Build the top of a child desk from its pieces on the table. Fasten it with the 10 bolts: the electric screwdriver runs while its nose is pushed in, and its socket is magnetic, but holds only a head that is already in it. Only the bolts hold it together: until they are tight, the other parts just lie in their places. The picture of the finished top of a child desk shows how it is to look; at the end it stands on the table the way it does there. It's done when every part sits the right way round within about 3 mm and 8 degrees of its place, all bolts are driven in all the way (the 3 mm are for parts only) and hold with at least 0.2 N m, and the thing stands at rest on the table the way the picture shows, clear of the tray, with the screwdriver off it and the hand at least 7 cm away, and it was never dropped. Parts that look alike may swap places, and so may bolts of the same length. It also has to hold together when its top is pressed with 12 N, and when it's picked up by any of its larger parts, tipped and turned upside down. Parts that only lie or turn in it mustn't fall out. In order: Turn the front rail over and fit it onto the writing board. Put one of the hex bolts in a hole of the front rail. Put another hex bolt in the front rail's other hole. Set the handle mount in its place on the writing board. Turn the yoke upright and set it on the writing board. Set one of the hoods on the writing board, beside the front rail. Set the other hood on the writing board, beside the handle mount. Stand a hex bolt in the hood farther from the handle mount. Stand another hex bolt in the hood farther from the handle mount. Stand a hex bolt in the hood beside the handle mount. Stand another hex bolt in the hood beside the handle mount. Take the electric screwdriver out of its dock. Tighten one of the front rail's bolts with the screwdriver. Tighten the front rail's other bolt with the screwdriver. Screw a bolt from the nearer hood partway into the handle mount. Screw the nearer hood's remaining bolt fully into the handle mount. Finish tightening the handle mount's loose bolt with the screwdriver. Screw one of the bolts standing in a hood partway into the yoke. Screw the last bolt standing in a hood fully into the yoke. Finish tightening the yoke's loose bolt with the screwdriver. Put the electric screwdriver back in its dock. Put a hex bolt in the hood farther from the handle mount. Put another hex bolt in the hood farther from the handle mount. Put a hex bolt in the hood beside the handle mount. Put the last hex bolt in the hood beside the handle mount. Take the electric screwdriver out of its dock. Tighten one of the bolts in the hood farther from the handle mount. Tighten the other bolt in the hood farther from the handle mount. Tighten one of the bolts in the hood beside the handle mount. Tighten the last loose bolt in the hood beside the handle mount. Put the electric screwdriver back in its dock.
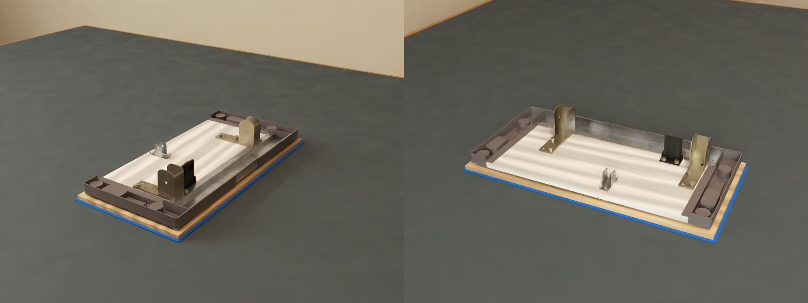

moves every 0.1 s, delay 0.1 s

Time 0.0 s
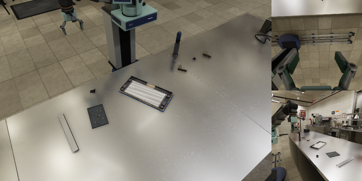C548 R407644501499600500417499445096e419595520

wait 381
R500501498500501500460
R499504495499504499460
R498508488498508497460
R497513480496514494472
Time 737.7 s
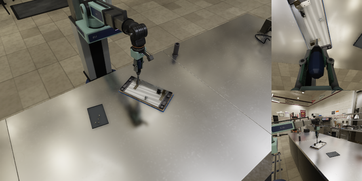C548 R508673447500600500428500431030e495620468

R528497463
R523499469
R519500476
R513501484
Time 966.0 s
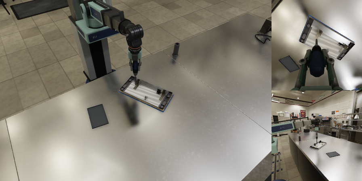C548 R500674451501600501600499498030e487621471

R499497495
hold
hold
hold
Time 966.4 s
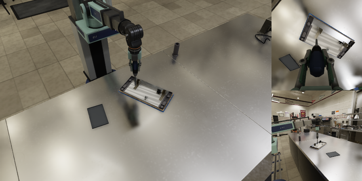C548 R499673449501600501600499498030e487621470

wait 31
R500500500
R500502500
R500506501
R500510501
R500513500
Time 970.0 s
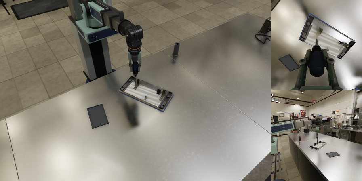C548 R499675449501600501600499498030e487622470

R500513500
R501511499
R500507500
R500505500
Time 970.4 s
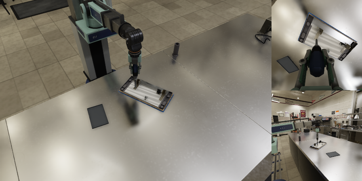C548 R499679449501600501600499499030e487626470

R500504501
R500504501
R500503501
R499504500
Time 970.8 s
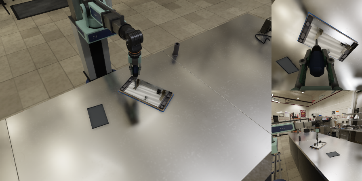C548 R499681450501600501600499498030e487627470

R500504500
R500505500
R500505500
hold
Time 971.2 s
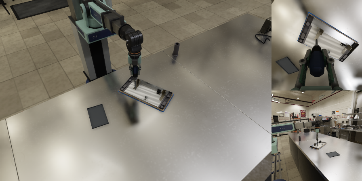C548 R499681450501600501600499499030e487627471

hold
hold
hold
hold
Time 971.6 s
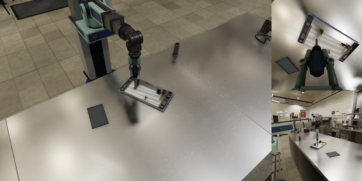C548 R499681450501600501600499499030e487628471

hold
R500504500
hold
hold
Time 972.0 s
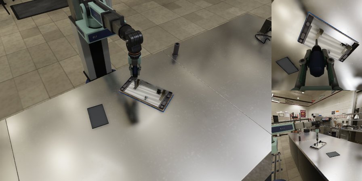C548 R499681450501600501600499499030e487628471

hold
hold
hold
hold
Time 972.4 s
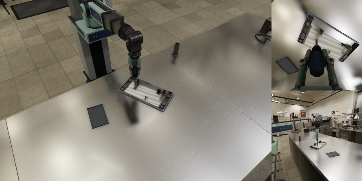C548 R499682450501600501600499499030e487628471

hold
hold
R500502500
R500501500
